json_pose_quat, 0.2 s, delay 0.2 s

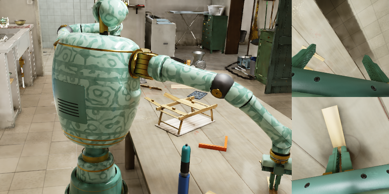R 155 -777 784, 1 0 -100, 33 -95 0, 7. L 495 278 1057, 0 0 -100, 0 100 0, 110. Base. Camera -985 -934 1507, 78 52 -34, 56 -83 2
{"right": {"position": [0.155, -0.777, 0.784], "rotation": [0.000, 0.986, 0.165, 0.003], "gripper": 0.007}, "left": {"position": [0.495, 0.278, 1.057], "rotation": [0.001, -0.002, 1.000, 0.000], "gripper": 0.110}, "base": [0.000, 0.000, 0.000]}

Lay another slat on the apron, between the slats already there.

{"right": {"position": [0.176, -0.744, 0.838], "rotation": [-0.003, 0.997, 0.077, 0.002], "gripper": 0.000}, "left": {"rotation": [0.001, -0.002, 1.000, -0.001]}}
